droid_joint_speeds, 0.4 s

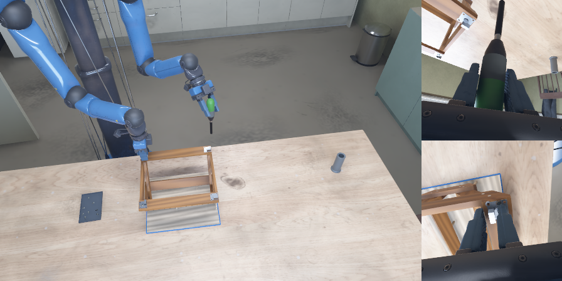R joints -32 20 81 0 -101 -37, 485 42 972, -1 0 -100, -93 36 0, 20. L joints 23 -3 125 8 -83 -10, 507 361 1101, 64 11 -76, -19 98 -1, 38. Torso joints 832. Base. Camera 1428 -93 2051, -60 29 -74, 46 89 -3

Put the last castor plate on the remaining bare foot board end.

[0.00, 0.03, 0.20, 0.00, -0.24, 0.00, 0.79, 0.00, 0.00, 0.00, 0.00, 0.00, 0.00, 0.70, 0.000, 0.000, 0.000, 0.000]
